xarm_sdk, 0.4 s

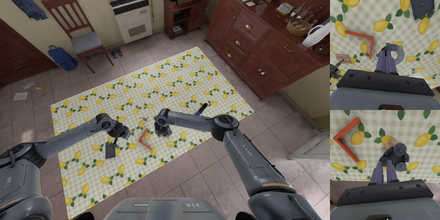R 358 17 144, 0 0 -100, 64 -76 0, 15. L 338 276 170, 1 0 -100, 47 88 1, 4. Base. Head 0 69. Camera 216 0 985, 36 0 -93, 0 -100 0
right.set_servo_cartesian([357.5, 17.3, 143.7, -179.9, 0.2, 40.2])
right.set_gripper_position(135)
left.set_servo_cartesian([338.0, 275.9, 170.3, 179.5, 0.6, 152.0])
left.set_gripper_position(39)
base.move(0.0, 0.0, 0.0)
head.move(0.0, 68.8)

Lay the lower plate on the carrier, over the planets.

right.set_servo_cartesian([357.2, 17.1, 143.6, -179.9, 0.2, 40.1])
left.set_servo_cartesian([361.6, 251.6, 176.5, 179.3, 0.9, 160.0])
left.set_gripper_position(2)
base.move(-0.1, -0.1, 0.0)
head.move(-0.1, 68.8)
